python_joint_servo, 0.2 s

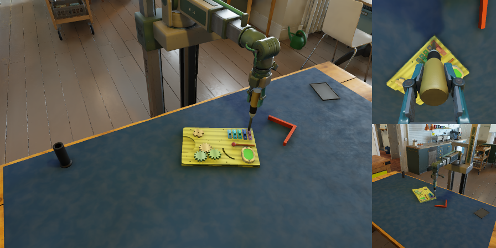R joints -4 89 71 71 0 -90 74, 648 38 187, -1 0 -100, 94 34 -1, 34. Torso joints 693. Base. Camera 1320 -602 872, -66 33 -67, 45 90 0
arm.servo_j([-0.066, 1.555, 0.071, 0.071, -0.002, -1.563, 1.288])
arm.gripper.move(0.034)
torso.move(0.693)
base.move(0.000, 0.000, 0.000)

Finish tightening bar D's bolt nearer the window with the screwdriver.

arm.servo_j([-0.067, 1.551, 0.070, 0.070, -0.002, -1.559, 1.289])
arm.gripper.move(0.024)
